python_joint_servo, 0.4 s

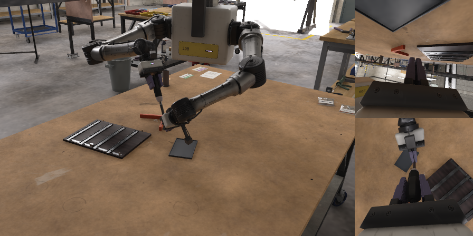R joints 70 40 -71 125 60 -69 32, 482 -59 244, 42 49 -76, 77 -64 1, 27. L joints 78 18 -101 63 135 -73 81, 554 26 100, -46 -54 -70, 76 -64 0, 2. Torso joints 304. Base. Camera 1660 472 705, -85 -31 -43, -35 94 2
right.servo_j([1.218, 0.700, -1.237, 2.177, 1.044, -1.208, 0.562])
right.gripper.move(0.027)
left.servo_j([1.370, 0.315, -1.761, 1.092, 2.348, -1.280, 1.415])
left.gripper.move(0.002)
torso.move(0.304)
base.move(0.000, 0.000, 0.000)

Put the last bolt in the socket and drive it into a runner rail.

right.servo_j([1.219, 0.697, -1.240, 2.173, 1.044, -1.209, 0.561])
right.gripper.move(0.000)
left.servo_j([1.426, 0.319, -1.811, 1.168, 2.263, -1.221, 1.502])
left.gripper.move(0.000)
